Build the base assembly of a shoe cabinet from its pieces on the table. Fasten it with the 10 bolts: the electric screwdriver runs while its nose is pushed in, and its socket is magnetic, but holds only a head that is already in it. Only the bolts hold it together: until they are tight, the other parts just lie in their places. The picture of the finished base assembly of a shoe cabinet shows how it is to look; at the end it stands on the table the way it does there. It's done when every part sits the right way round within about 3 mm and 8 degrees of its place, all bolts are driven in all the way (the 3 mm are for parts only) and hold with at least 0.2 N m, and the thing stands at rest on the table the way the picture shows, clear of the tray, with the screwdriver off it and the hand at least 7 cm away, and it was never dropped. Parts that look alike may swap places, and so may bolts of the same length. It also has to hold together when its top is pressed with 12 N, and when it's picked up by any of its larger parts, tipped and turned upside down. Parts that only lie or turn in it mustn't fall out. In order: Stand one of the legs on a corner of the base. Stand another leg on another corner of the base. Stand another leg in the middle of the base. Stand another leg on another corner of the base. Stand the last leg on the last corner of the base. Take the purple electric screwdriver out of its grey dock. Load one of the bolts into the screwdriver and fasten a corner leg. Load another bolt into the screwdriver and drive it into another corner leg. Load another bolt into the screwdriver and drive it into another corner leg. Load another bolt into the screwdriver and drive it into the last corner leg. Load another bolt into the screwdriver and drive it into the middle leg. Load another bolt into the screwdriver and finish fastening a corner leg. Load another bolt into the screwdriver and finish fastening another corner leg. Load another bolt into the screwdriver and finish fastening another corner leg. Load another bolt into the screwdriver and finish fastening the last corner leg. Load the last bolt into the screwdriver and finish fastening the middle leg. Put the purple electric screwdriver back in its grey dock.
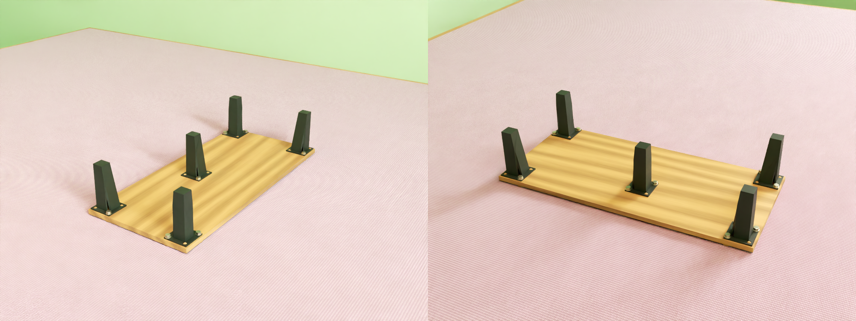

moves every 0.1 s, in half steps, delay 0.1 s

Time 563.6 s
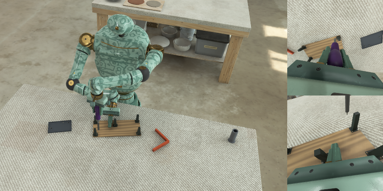C540 R467856583499551414400500501000e401820649 L452808566499600502408498539035e515758603

R500506498502500500500 L496544503
R498508500 L496534503
L496524503
L498510500
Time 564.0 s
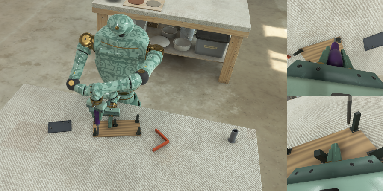C540 R467856582499550414400501501000e401821649 L451818566499600502408498540035e514765603

L500502500
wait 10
L500498502
L496502503
L493504505
